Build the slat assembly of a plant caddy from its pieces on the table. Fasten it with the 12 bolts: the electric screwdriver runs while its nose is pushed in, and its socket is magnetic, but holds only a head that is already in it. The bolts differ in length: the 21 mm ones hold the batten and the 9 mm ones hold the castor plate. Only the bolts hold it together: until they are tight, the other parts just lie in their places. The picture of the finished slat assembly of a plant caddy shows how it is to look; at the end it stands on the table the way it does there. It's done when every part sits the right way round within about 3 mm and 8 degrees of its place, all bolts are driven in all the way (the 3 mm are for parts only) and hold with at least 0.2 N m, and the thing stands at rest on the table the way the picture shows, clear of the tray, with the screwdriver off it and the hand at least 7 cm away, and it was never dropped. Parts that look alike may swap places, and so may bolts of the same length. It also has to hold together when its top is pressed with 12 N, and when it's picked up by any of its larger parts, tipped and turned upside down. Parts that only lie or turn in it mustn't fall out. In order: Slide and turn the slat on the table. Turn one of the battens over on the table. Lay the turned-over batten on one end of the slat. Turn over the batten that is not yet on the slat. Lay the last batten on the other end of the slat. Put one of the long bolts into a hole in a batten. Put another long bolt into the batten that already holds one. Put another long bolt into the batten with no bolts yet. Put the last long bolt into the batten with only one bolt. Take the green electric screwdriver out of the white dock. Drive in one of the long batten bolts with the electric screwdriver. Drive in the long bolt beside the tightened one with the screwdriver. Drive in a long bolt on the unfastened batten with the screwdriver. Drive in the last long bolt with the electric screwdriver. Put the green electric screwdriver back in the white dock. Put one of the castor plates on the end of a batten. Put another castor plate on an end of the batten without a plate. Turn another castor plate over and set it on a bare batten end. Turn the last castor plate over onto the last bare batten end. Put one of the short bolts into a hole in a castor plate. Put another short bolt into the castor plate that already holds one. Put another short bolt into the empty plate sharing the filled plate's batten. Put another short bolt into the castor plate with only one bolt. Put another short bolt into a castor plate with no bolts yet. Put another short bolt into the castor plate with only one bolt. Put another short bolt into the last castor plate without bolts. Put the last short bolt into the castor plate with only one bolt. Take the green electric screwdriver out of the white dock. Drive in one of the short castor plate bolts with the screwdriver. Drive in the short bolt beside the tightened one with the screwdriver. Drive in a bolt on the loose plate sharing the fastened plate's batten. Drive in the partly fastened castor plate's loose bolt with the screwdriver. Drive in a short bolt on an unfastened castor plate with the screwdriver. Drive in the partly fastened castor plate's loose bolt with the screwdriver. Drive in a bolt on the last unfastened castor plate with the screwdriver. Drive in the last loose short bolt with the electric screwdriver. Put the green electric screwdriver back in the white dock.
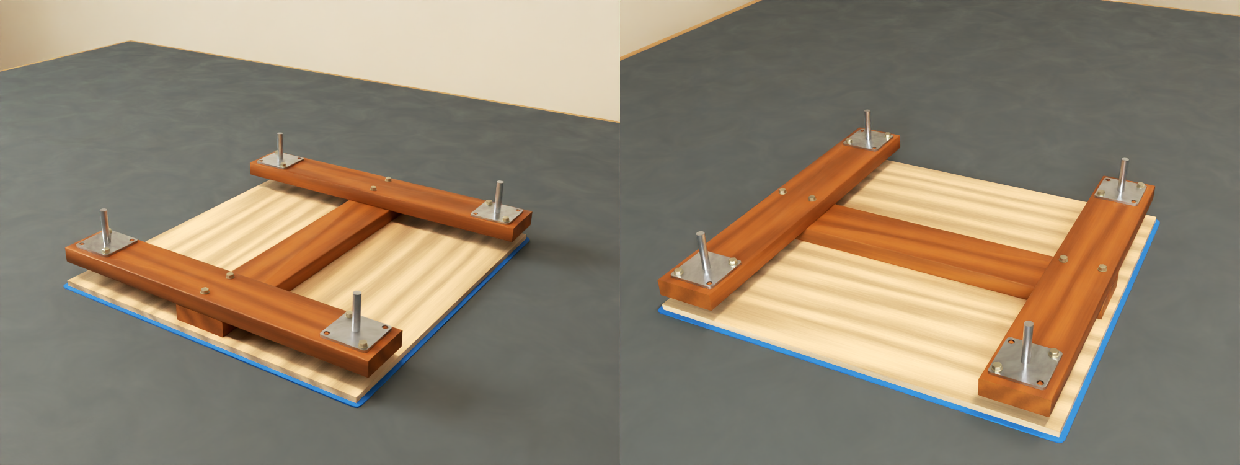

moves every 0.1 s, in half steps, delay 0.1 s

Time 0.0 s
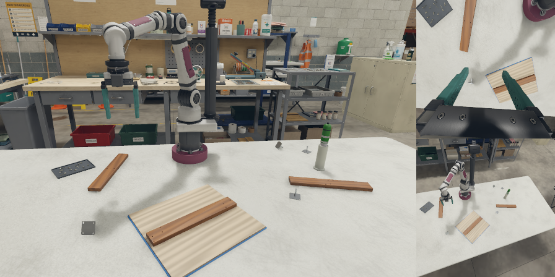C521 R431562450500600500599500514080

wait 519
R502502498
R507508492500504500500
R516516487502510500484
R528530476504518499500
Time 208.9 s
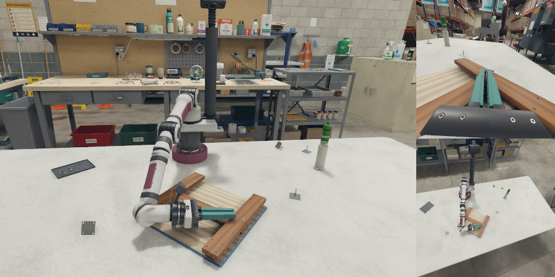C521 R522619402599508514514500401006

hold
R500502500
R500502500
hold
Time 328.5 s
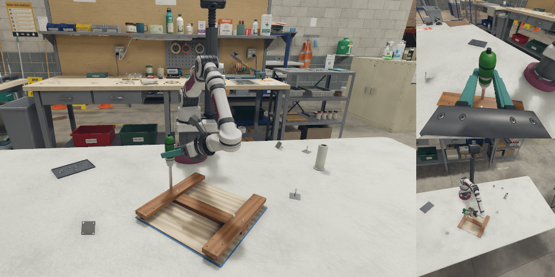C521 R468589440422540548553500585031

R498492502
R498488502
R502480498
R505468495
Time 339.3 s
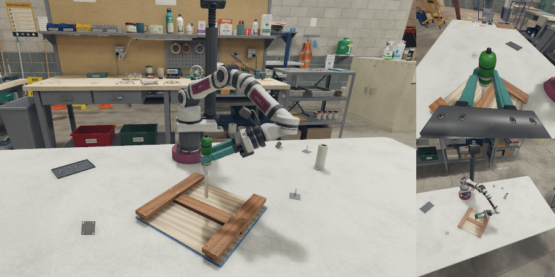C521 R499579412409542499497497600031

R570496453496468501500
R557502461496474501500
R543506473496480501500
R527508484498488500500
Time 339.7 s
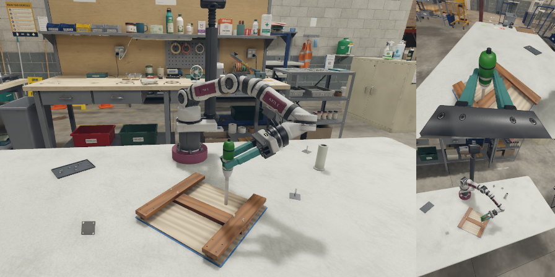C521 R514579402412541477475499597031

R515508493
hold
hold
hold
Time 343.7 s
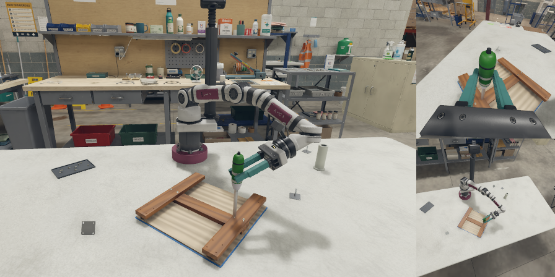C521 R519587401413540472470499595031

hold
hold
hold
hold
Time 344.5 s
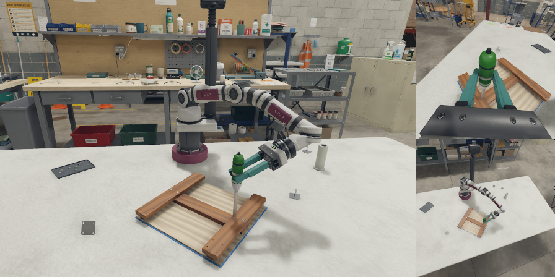C521 R519587401413540472470499595031

hold
R498506500
hold
hold
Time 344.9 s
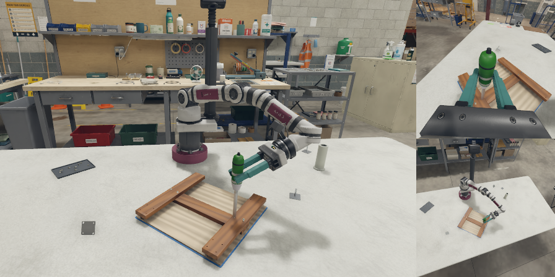C521 R519588401413541472470500595031

hold
R500506500
hold
R498506500
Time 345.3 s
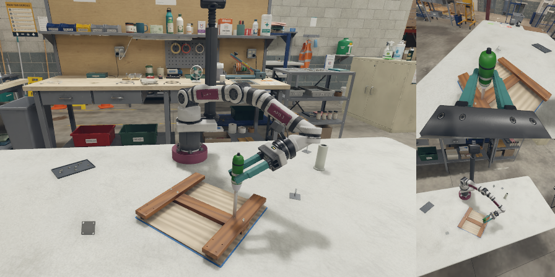C521 R519588401413540472470500595031

R498506500
R500506500
R500506500
hold
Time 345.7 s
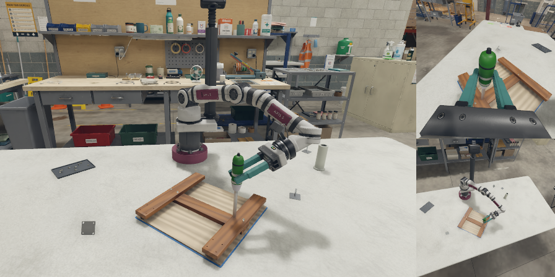C521 R519588401413540472470500595031

R498506500
hold
R500506500
hold
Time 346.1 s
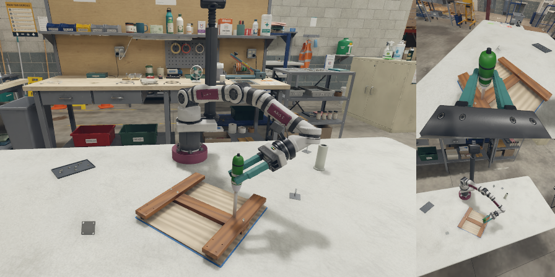C521 R519588401413541472470500595031

R500508500
hold
hold
hold
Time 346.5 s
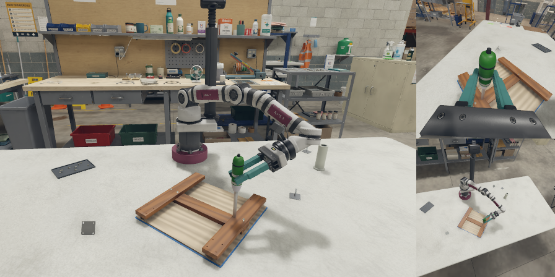C521 R519589401413540472470499595031

hold
hold
hold
hold
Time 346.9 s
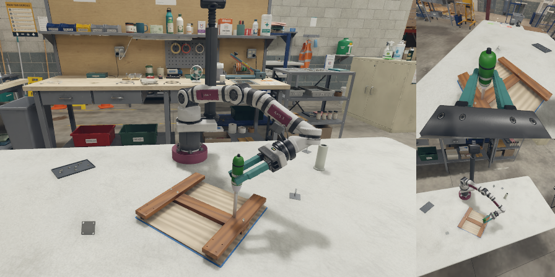C521 R519589401413540472470499595031

hold
hold
hold
hold
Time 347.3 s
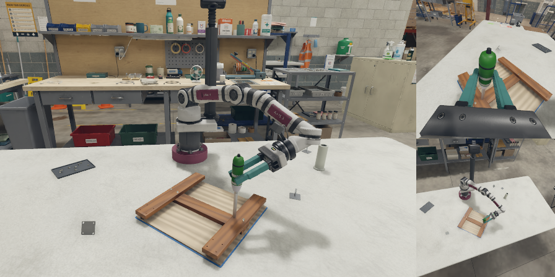C521 R519589401413540472470499595031

hold
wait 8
R500502500
R500498500
R500492500
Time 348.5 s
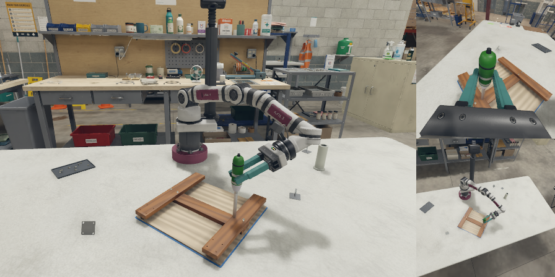C521 R519588401413540472470499595031

R500484500
R503474495500496500500
R507470492500492500500
R511470485500486500500
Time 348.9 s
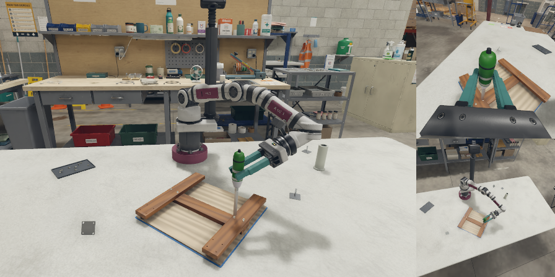C521 R520585400413541471468500595031

R516472480500482500500
R519480482500482500500
R517488484498484500500
R512496489498490500500
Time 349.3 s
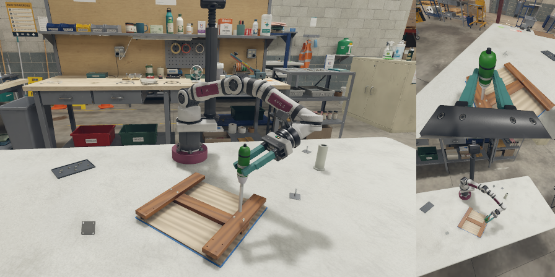C521 R523580396418541460456500590031

R505504495500494500500
R502506498
hold
hold
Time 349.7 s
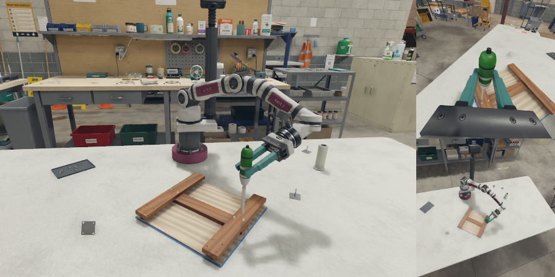C521 R524580395419541457453500588031

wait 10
R500500500
R502504502
R504508501
R507512503
R507516503
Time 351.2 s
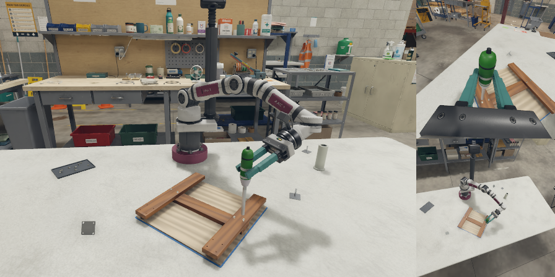C521 R525582395419541457453500588031

R507514503
R504510501
R502508502
R500506500
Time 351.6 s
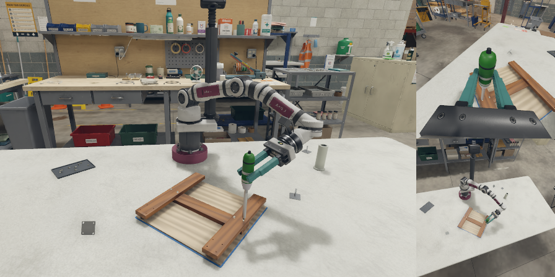C521 R526585396419541457453500588031

R500506500
R500506500
R500508500
R500510500
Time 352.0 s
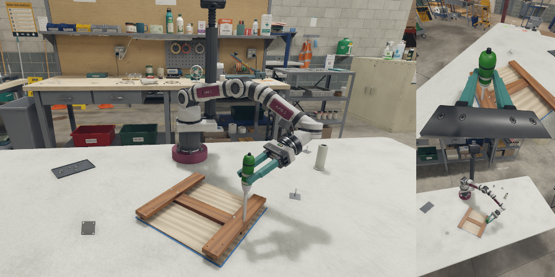C521 R526586396419540457453500588031

hold
R498506500
R498506500
hold
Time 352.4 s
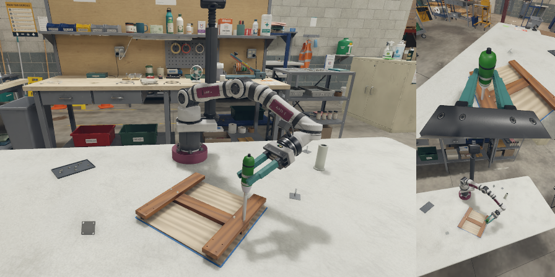C521 R526587396419540457453500588031

R500506500
hold
R500506500
R498506500
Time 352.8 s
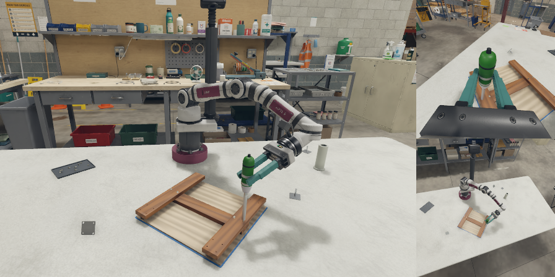C521 R526587396419540457453500588031

hold
R500506500
R500508500
hold
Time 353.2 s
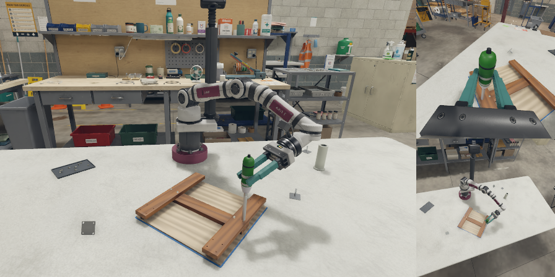C521 R526587396419540457453500588031

hold
hold
hold
hold
